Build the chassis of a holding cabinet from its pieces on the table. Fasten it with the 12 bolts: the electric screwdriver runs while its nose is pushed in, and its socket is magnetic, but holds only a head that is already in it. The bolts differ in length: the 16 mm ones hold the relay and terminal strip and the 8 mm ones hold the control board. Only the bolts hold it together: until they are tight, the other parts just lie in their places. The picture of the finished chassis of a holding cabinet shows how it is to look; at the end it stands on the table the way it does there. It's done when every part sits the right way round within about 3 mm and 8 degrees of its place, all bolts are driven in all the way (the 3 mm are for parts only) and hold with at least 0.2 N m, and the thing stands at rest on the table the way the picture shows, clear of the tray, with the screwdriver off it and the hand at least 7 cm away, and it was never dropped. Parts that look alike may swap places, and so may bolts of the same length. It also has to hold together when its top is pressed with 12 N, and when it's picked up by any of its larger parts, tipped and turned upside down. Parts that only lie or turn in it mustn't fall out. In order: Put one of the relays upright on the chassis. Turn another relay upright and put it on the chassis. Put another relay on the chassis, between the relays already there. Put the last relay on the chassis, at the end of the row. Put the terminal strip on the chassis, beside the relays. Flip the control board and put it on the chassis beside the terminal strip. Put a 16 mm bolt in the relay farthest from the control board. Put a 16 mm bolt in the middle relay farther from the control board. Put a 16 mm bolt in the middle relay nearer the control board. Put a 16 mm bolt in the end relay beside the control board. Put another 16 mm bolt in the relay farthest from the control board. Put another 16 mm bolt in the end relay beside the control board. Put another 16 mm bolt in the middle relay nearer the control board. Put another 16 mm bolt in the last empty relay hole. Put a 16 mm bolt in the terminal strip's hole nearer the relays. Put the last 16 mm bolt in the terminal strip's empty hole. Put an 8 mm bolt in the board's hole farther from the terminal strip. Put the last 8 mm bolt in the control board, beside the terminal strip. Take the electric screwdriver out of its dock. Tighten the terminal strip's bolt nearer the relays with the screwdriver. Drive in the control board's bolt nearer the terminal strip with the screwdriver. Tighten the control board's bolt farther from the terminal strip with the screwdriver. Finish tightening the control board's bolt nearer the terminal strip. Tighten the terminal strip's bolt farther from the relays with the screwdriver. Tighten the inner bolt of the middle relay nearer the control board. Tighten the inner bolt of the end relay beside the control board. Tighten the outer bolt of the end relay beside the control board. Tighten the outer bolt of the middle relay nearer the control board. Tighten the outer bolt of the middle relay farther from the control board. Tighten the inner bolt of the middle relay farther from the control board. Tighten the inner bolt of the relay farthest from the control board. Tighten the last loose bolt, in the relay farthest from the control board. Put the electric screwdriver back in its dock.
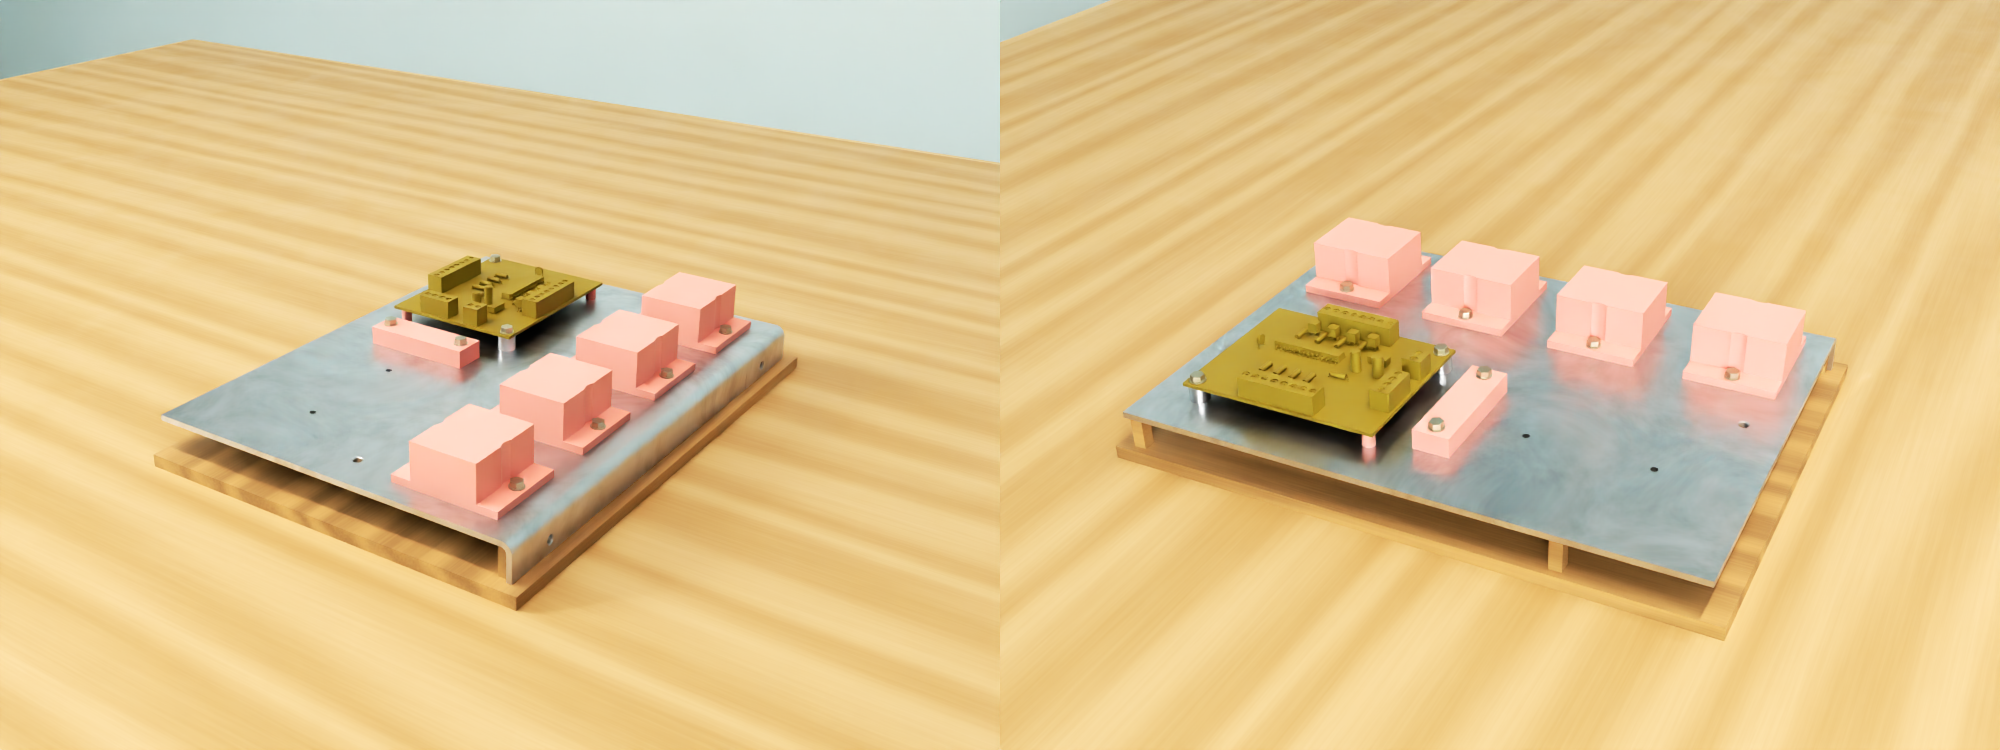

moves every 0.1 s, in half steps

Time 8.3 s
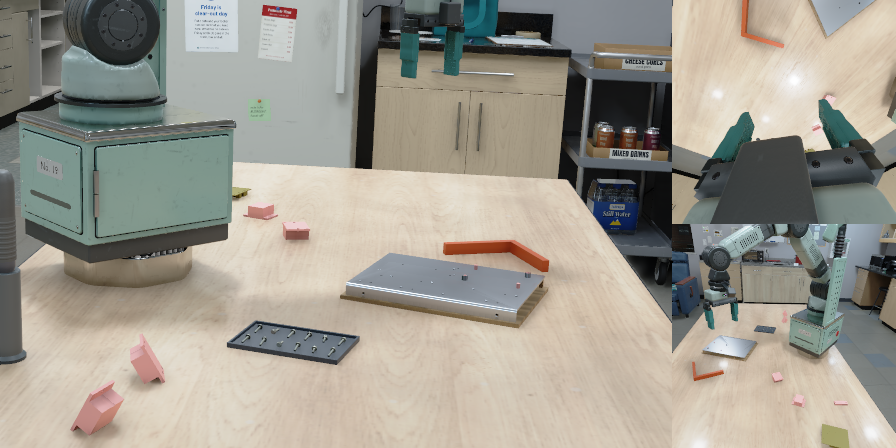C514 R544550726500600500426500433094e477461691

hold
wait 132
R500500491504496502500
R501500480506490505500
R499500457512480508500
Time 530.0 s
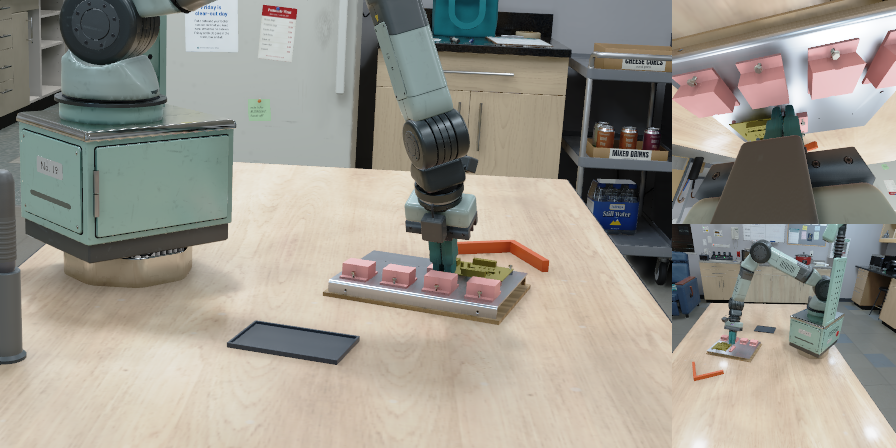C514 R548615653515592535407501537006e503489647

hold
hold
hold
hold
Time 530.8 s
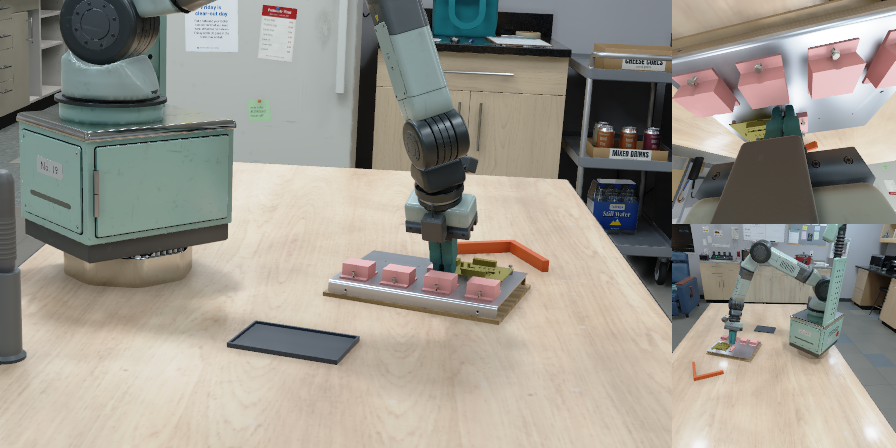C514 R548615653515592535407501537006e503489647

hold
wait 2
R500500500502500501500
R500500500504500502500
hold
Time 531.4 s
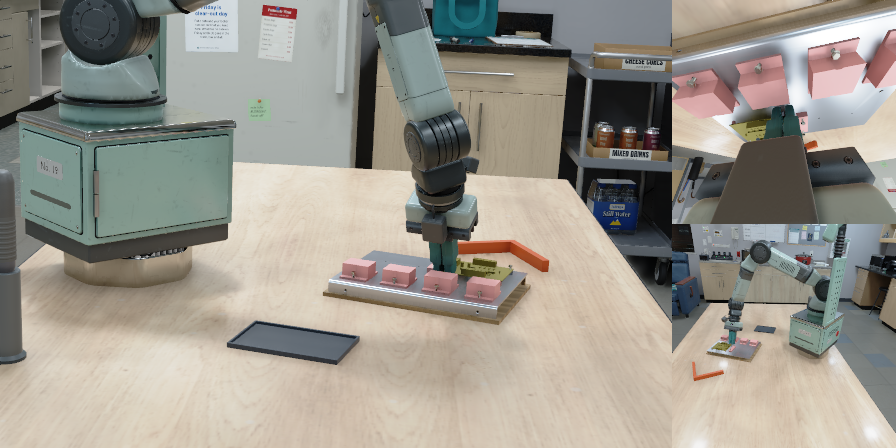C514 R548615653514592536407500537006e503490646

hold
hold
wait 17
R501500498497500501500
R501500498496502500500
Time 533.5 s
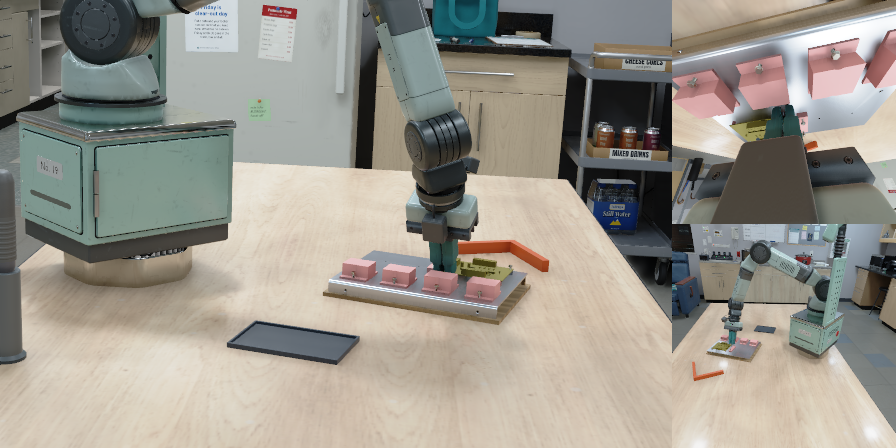C514 R548615653514592535407500537006e504490647

hold
hold
hold
hold
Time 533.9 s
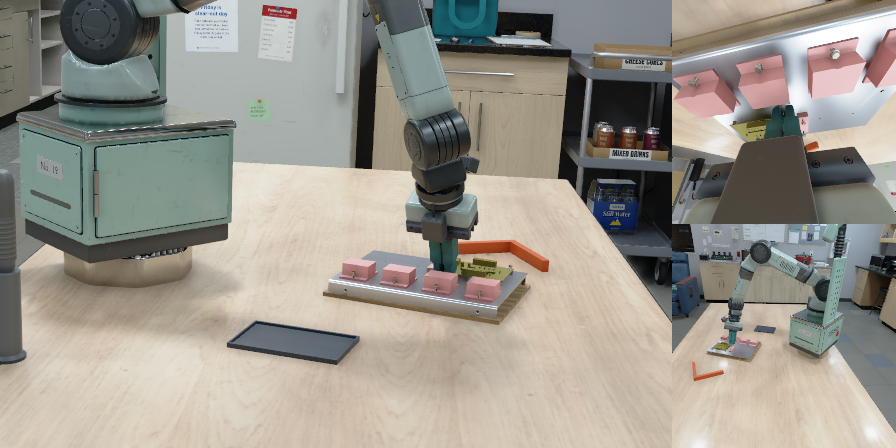C514 R548615653514593535408500538006e503489647

hold
hold
hold
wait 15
R500500500499500502500
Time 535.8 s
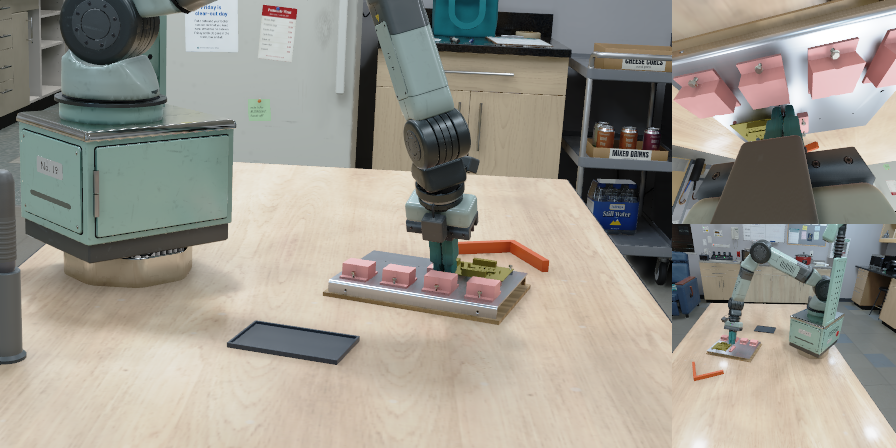C514 R548615653514593535408500538006e503489647

hold
R500500500501500503500
hold
hold
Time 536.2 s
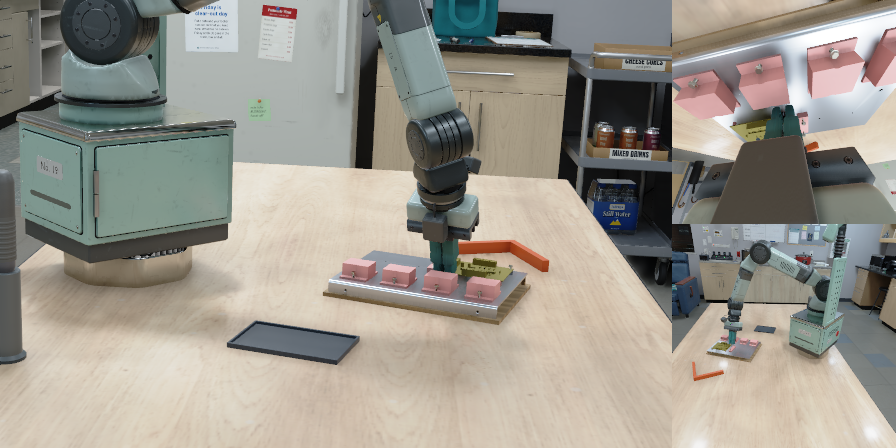C514 R548615653513593535408499538006e504490648

R500500500
hold
Re497498487
hold
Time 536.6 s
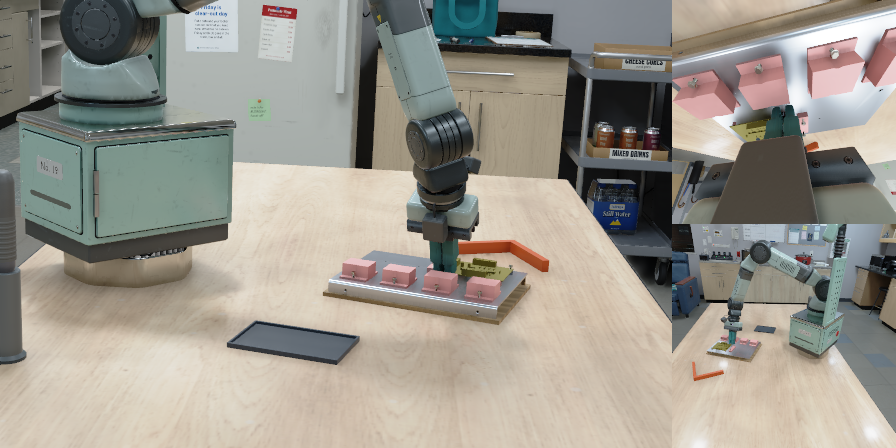C514 R548615653513593535408499538006e504490647

hold
hold
hold
hold
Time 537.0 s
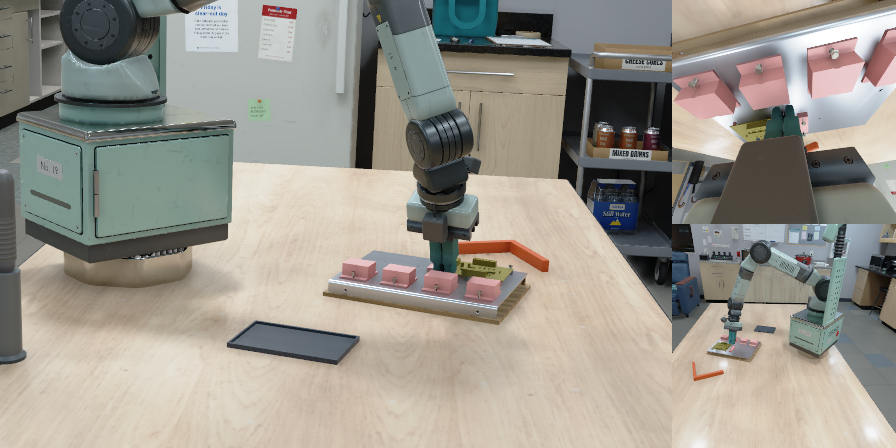C514 R548615653513593535408499538006e503489647

hold
hold
hold
hold
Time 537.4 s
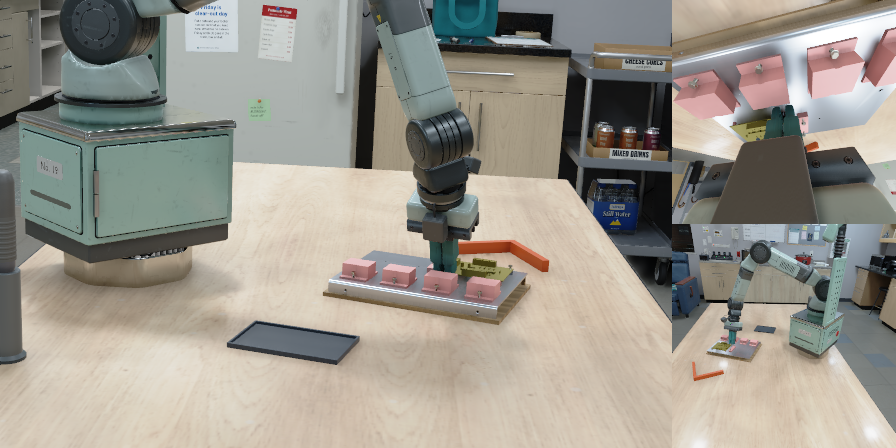C514 R548615653513593535408499538006e503489647

hold
hold
hold
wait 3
R500502500
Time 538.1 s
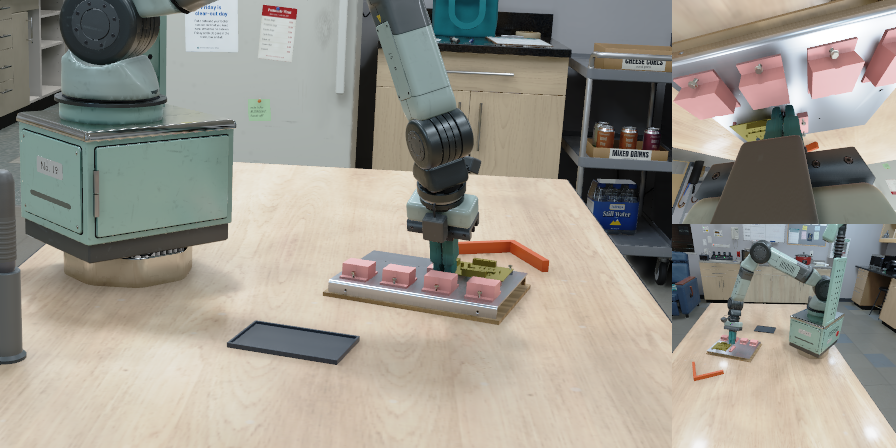C514 R548615653513593535408499538006e503489647

hold
R500502500500500500514
R500502500500500500505
hold
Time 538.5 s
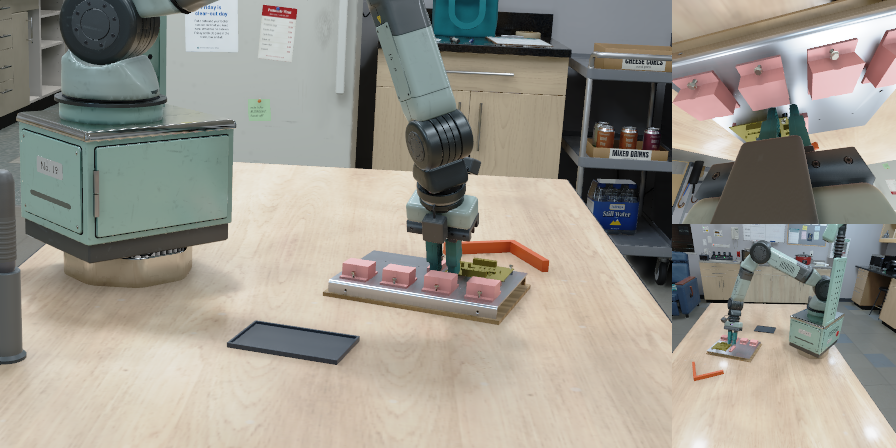C514 R548616653513593535408499538020e504490646

hold
hold
hold
hold
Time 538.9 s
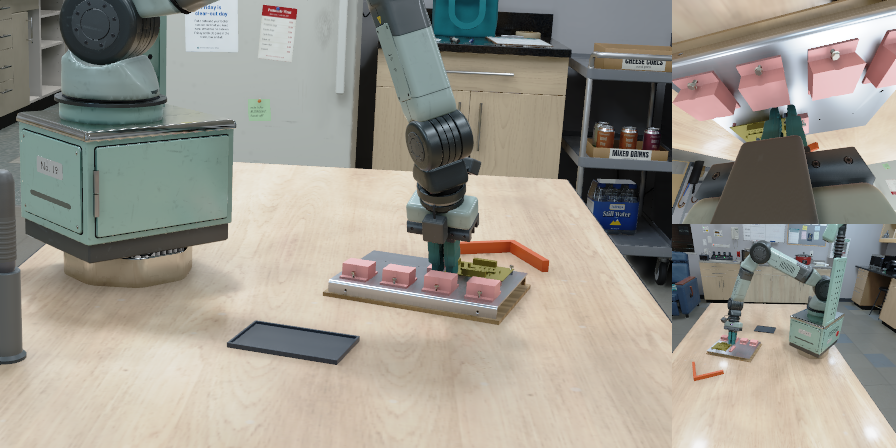C514 R548616653513593535408499538011e504490646

hold
hold
hold
hold
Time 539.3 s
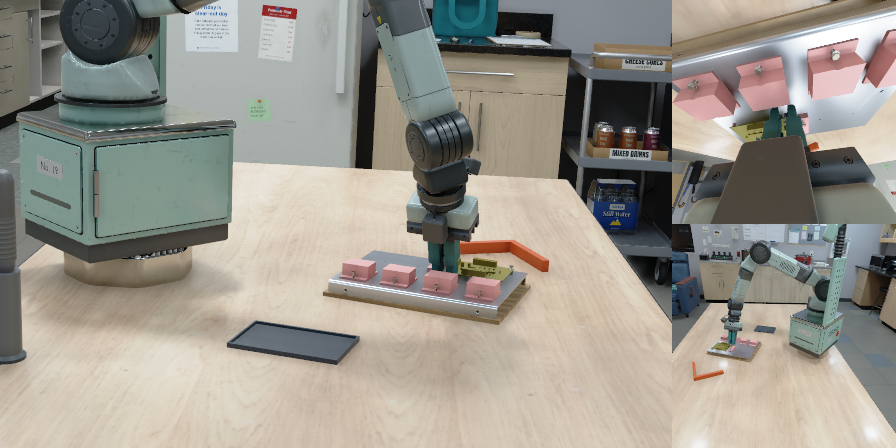C514 R548616653513593535408499538011e504490646

hold
hold
Re497498487
hold
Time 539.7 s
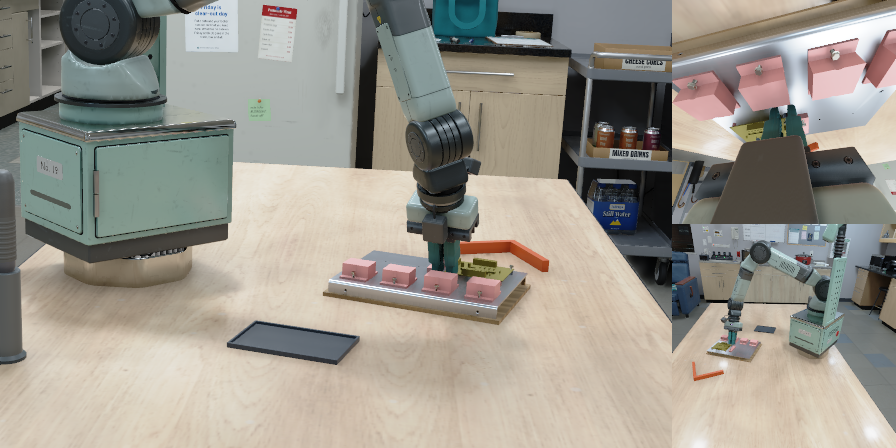C514 R548616653513593535408499538011e503490645

hold
hold
hold
hold
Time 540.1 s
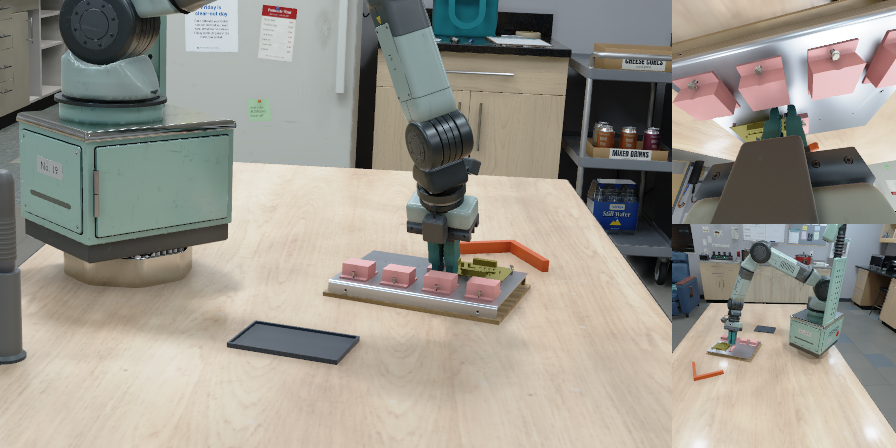C514 R548616653513593535408499538011e503490645

hold
hold
hold
hold
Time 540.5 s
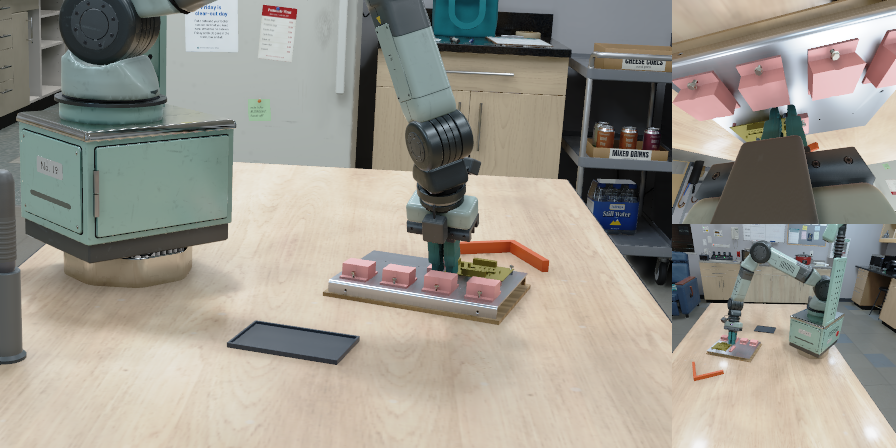C514 R548616653513593535408499538011e503490645

hold
hold
hold
hold
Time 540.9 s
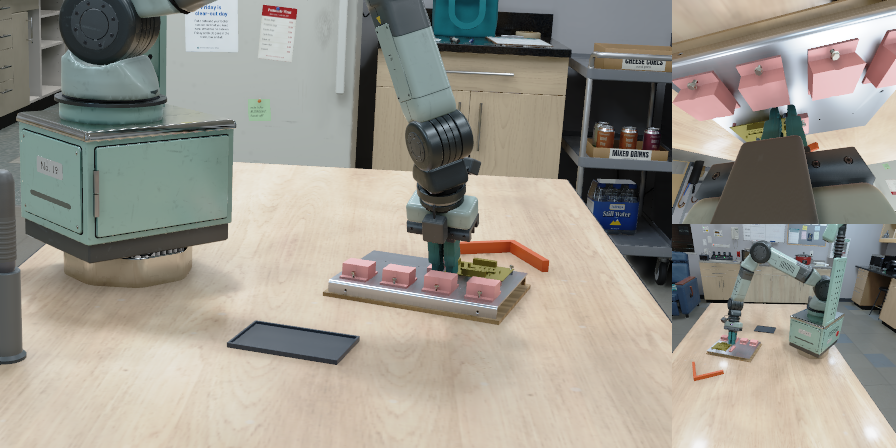C514 R548616653513593535408499538011e503490645

hold
hold
hold
hold
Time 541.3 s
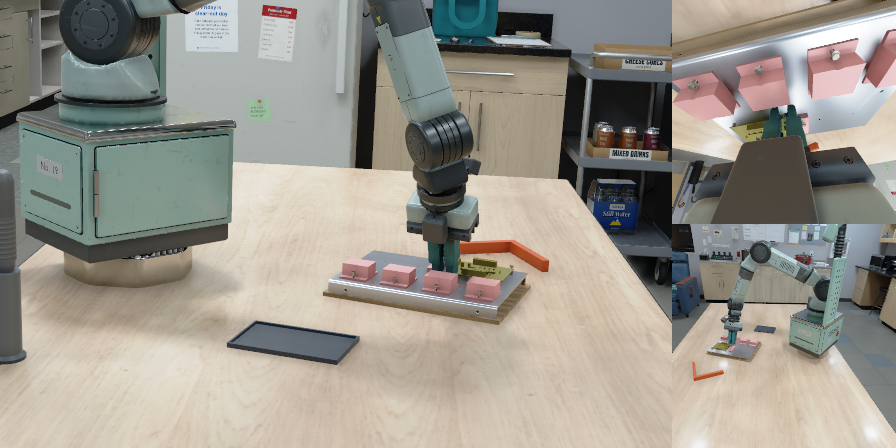C514 R548616653513593535408499538011e503490645

hold
hold
hold
hold
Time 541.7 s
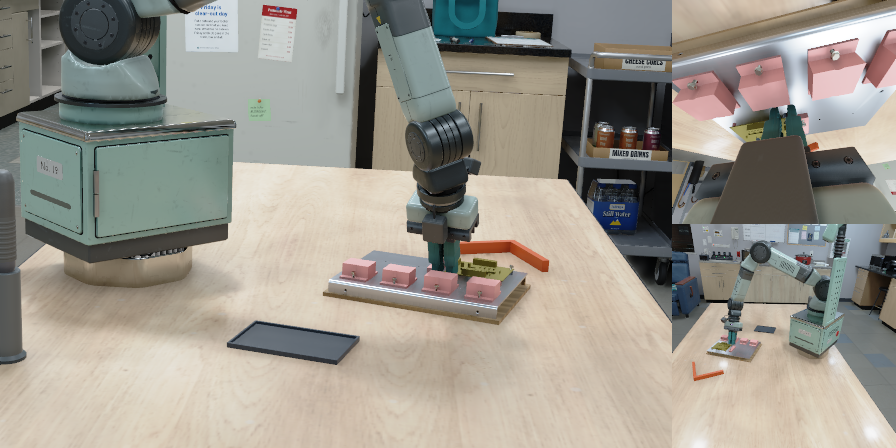C514 R548616653513593535408499538011e503490645

hold
hold
hold
hold
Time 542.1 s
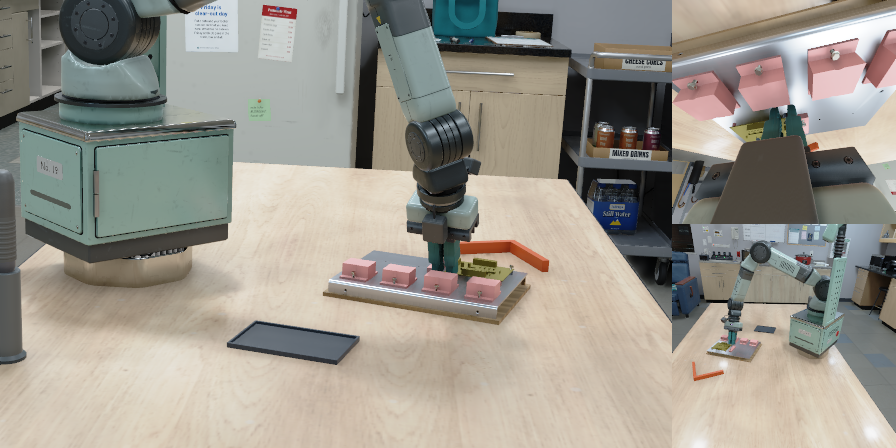C514 R548616653513593535408499538011e503490645

hold
hold
hold
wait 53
R500498500
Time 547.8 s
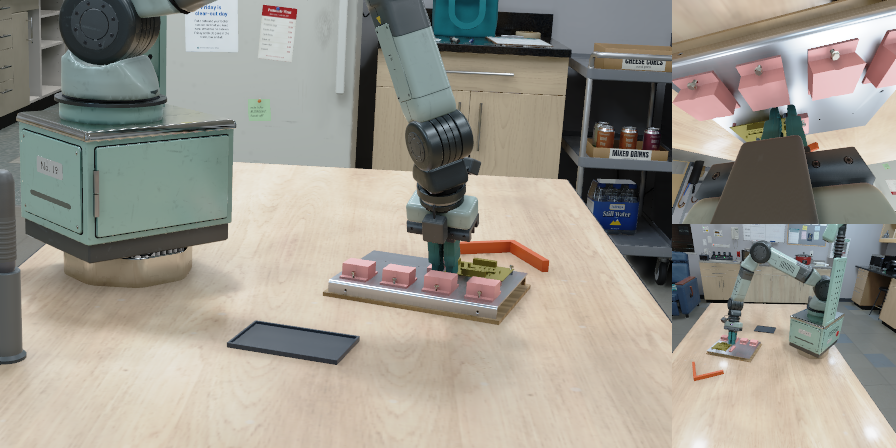C514 R548616653513593535408499538011e503490645

R499488502
R499474502
R497452496
R495430493
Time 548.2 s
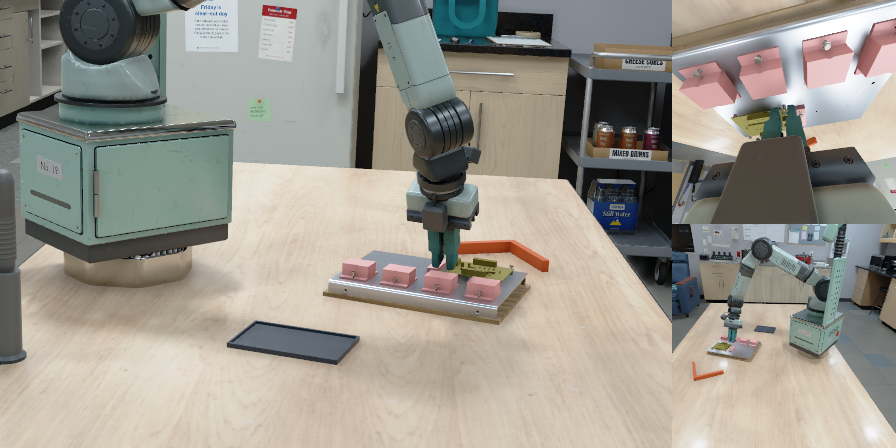C514 R548610653513593535408499538011e501485646

R488414483497498501500
R480408472497494501500
R474410462497494501500
R468416453497494501539
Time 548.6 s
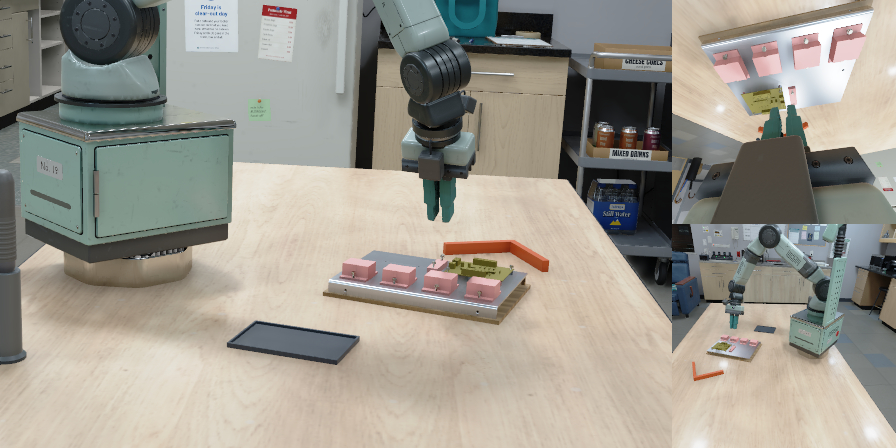C514 R544590647512594533407499536011e492470648

R462422447496490503500
R458426441496490503500
R453432438496490503500
R447442440495488502500
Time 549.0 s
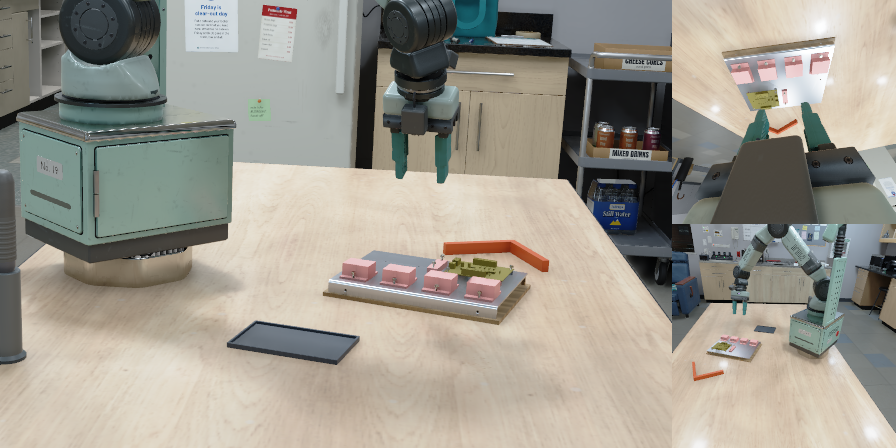C514 R534574635509594532404499529050e481460647

R439446434495488502500
R436452432494488504500
R433458433494488504500
R427462432495488502500
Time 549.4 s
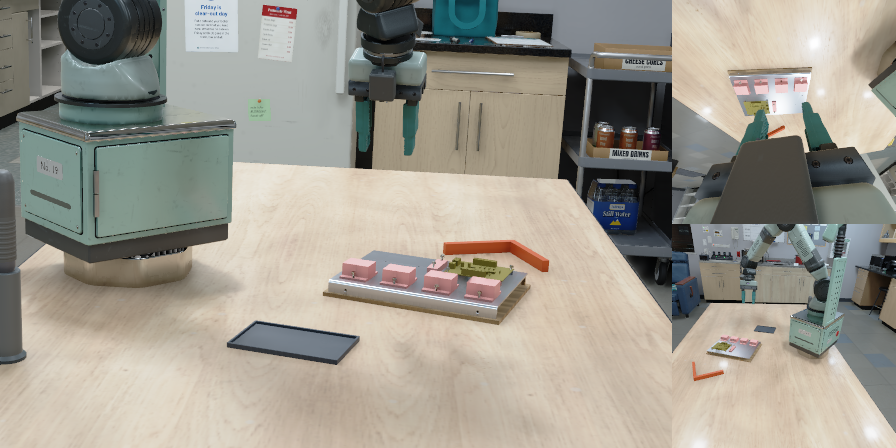C514 R520563620505596528402499520050e470453644

R422466432495486502500
R421472434493486501500e463482493
R418480436493488501500
R412484438493486501500
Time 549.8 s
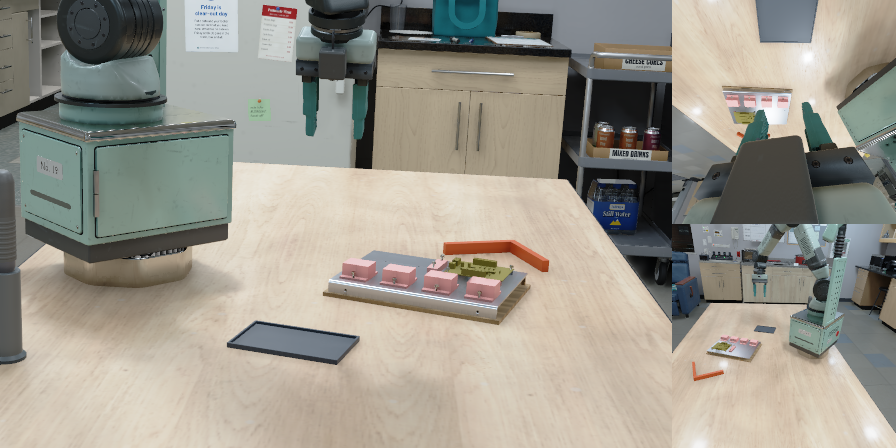C514 R502556606502597523401500510050e461448642

R414490444493486501500
R412494443493488501500
R408496443493486501500
R407498444493486501500
